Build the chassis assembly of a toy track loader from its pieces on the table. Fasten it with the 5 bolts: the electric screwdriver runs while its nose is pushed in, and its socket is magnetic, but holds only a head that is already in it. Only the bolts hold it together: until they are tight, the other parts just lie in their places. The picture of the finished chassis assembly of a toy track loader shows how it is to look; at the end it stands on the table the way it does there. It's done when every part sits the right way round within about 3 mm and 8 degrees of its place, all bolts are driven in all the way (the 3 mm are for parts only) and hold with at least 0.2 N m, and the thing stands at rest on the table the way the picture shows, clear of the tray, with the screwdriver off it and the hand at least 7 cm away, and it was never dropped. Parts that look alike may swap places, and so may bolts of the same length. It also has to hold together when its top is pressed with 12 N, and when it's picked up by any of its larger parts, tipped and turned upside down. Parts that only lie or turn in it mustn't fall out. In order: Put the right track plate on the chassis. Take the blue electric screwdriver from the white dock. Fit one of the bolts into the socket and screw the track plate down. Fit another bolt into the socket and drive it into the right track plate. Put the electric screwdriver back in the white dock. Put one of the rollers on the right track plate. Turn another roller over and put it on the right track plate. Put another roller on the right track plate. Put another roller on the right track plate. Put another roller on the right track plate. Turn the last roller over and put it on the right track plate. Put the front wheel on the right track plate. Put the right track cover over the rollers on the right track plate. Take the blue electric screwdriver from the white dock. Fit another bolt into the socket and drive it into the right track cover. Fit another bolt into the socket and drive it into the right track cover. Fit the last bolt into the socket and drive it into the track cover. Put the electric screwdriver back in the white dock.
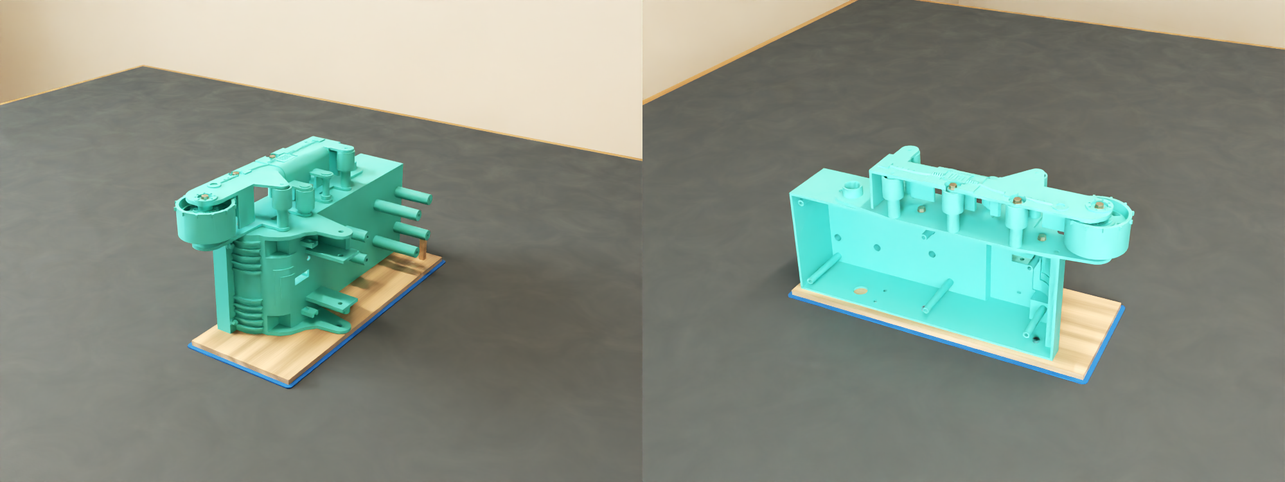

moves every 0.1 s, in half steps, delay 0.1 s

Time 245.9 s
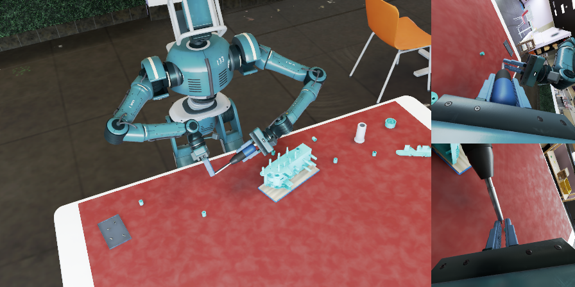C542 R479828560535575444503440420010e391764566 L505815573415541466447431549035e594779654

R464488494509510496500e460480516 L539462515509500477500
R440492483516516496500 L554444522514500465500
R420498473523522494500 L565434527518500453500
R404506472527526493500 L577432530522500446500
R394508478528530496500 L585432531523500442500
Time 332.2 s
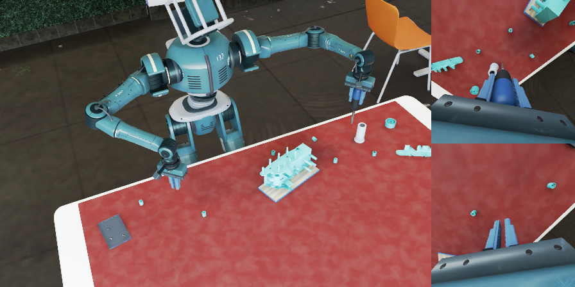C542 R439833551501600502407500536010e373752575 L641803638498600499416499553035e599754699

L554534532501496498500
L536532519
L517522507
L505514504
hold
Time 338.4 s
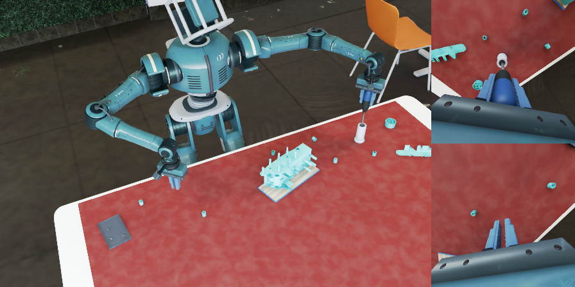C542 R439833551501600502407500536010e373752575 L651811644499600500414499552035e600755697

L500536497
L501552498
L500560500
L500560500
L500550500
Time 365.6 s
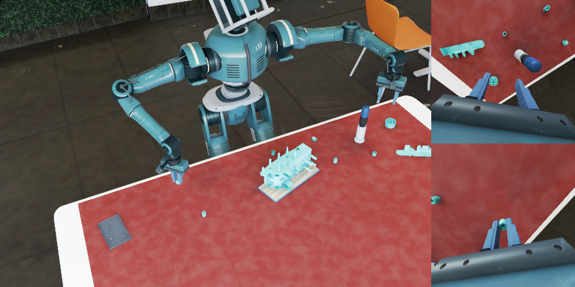C542 R437850575501600503409500541016e390756617 L672808641500600500414500552054e642756709

R522496504
R546488509
R566482511500498500500
R588476512
R601472512501498498500
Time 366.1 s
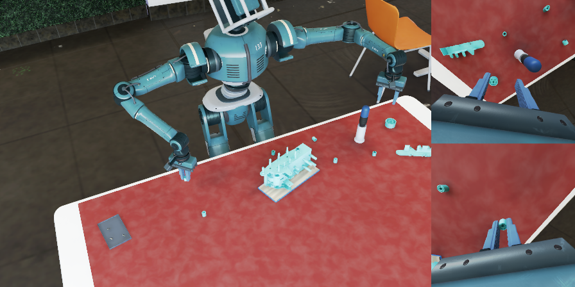C542 R450847577501600502409500541016e394756611 L672808641500600500414500552054e642756709

R608468512
R609466510501498498500e562498429
R608466512500496500500 Le500500500
R605464512e576496434
R608466515501498498500 Le500494500
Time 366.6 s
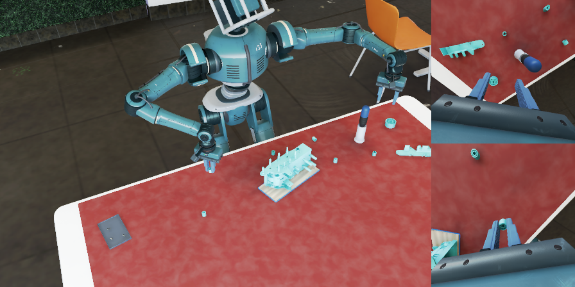C542 R479838580501600502408500539016e411756593 L672808641500600500414500552054e642756709

R609472518503498500500
R608468515501498498500
R604470517501498498500
R604468514
R608470515500498500500
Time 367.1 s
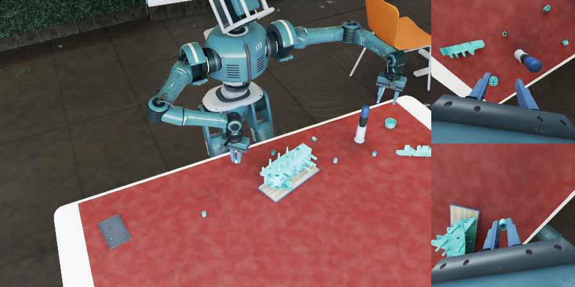C542 R504830584501600504407500537016e430755582 L672808641500600500414500552054e642756709

R611470514500496500500
R611472514
R607478514500498497500
R605482515500498497500
R607484514501498498500
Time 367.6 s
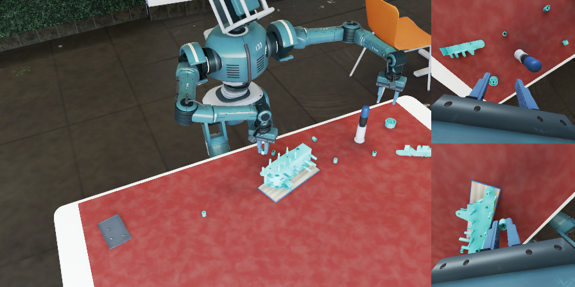C542 R536823588502600504406500535016e463754577 L672808641500600500414500552054e642756709

R611484514
R608494515500498500500
R598504515498496499500
R578514512
R554520507
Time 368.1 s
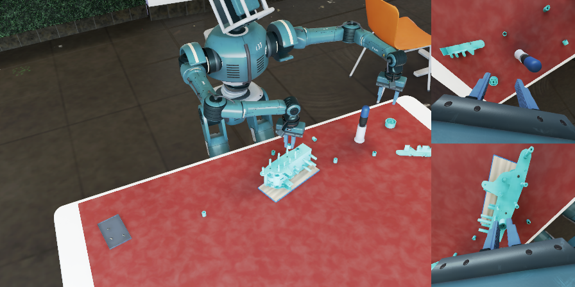C542 R560822592501600504406500533016e485755581 L672808641500600500414500552054e642756709

R530522502
R513518499
R501514498
R497508500
R497504498
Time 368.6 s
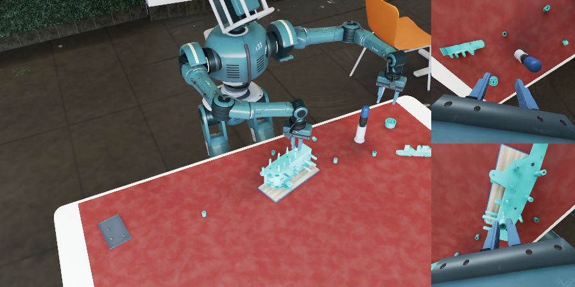C542 R566826593502600504406500533016e493758585 L672808641500600500414500552054e642756709

hold
R498502499
R500502500
hold
hold
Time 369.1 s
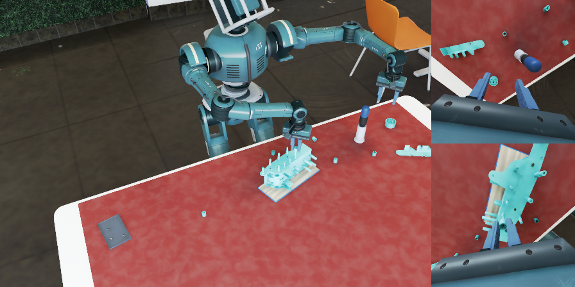C542 R566827592502600504406500533016e492759584 L672808641500600500414500552054e642756709

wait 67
R500502500
R500506500
R499510502
R499510502
R500508500
R498508499
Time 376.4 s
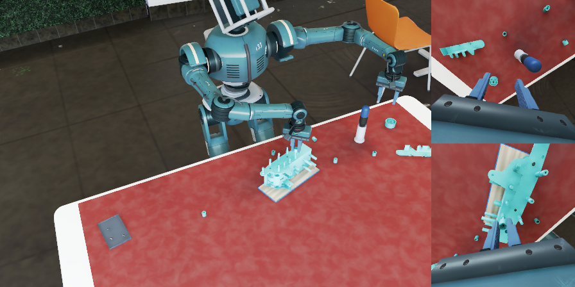C542 R565829592502600504406500533016e492760585 L672808641500600500414500552054e642756709

R497508500
R499508502
R500508500
R500510500
R500510500
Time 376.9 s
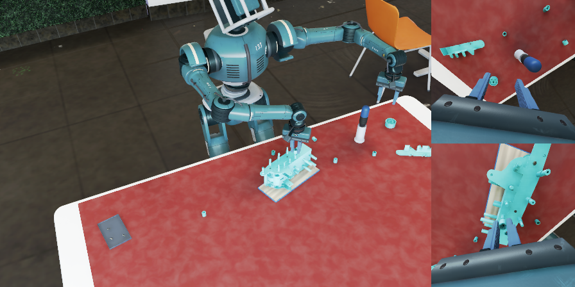C542 R565831592502600504406500533016e492761585 L672808641500600500414500552054e642756709

R502508501
R502508501
R500508500
R500508500
hold
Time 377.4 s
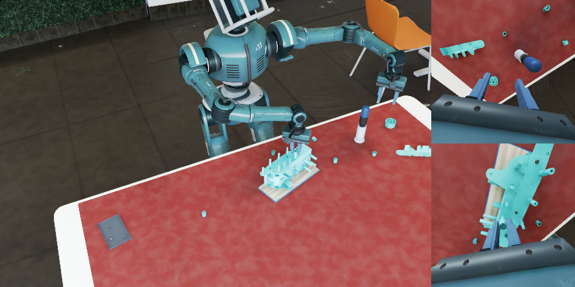C542 R565833592502600504406500533016e493762585 L672808641500600500414500552054e642756709

hold
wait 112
R500502500500500500515
R500502500500500500511
hold
hold
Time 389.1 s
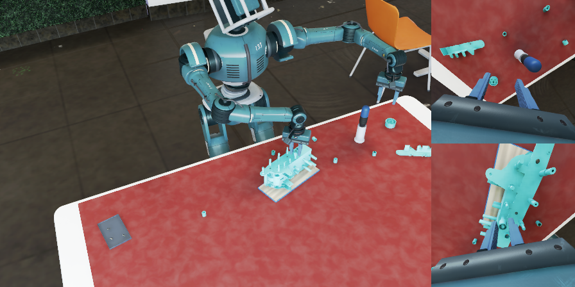C542 R565834592502600504406500533027e493762585 L672808641500600500414500552054e642756709

R500498500
R500492500
R498482499
R497472498
R490464493
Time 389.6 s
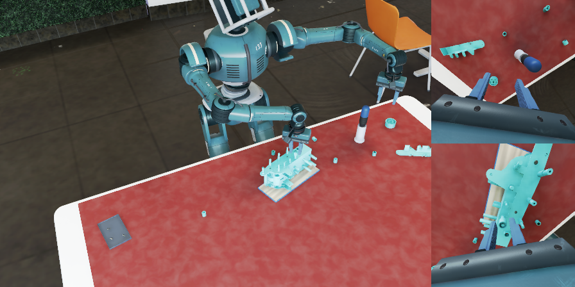C542 R565831592502600504406500533027e493761585 L672808641500600500414500552054e642756709

R473462486e472470484
R452468475 Le500500500
R430478464500502500500
R416486456
R409496455502502501500
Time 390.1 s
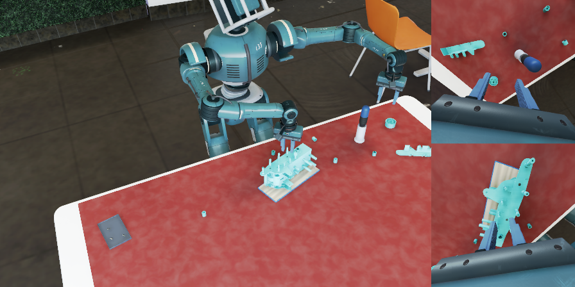C542 R553823586502600504406501534027e483755580 L672808641500600500414500552054e642756709

R407500454500502503504
R404506452499502502500
R402508451500502500497
R402512451
R402516451499502502500
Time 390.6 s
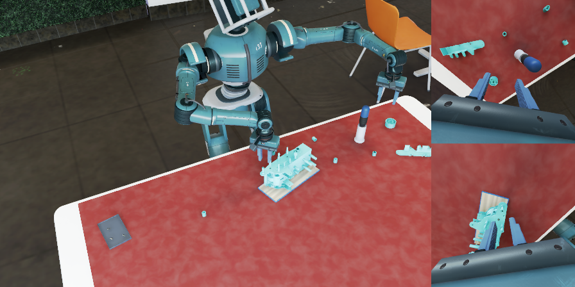C542 R528824574502600504406501535028e458754576 L672808641499600500414500552054e642756709

R403518449499502502500
R407520451
R410522454500502500500
R410526457499502502500
R411532455499502502500
